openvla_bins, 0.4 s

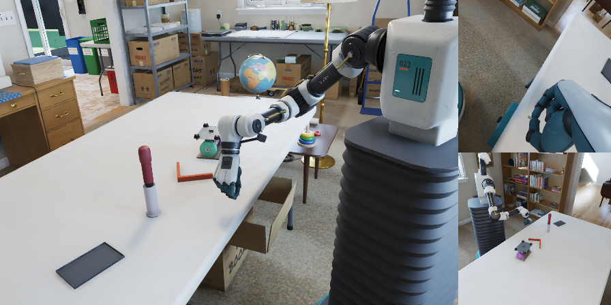R 23 139 1188, 19 83 53, -34 56 -75, 0, tips 18 39 106, 19 53 108, 7 45 63, -10 43 56, -22 42 51. Base. Camera 682, -4 -90 -43

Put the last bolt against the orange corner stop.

126 121 148 149 178 137 0 128 128 128 128 128 128 128 128 128 128 128 128 128 128 128 128 128 128
